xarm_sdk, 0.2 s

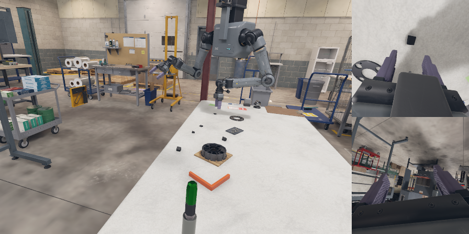R 592 -279 322, 81 -9 -58, -14 93 -35, 94. L 150 73 71, 0 0 -100, -45 -90 0, 56. Base. Camera 1391 1196 549, -54 -77 -34, -82 57 4
right.set_servo_cartesian([591.7, -279.0, 322.0, -149.0, 47.6, -147.4])
right.set_gripper_position(850)
left.set_servo_cartesian([149.6, 73.1, 70.7, -180.0, 0.1, -26.5])
left.set_gripper_position(508)
base.move(0.0, 0.0, 0.0)

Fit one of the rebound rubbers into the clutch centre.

right.set_servo_cartesian([591.8, -278.9, 322.0, -149.0, 47.6, -147.4])
left.set_servo_cartesian([150.0, 74.1, 67.7, -180.0, 0.0, -26.6])
base.move(0.1, 0.0, 0.0)
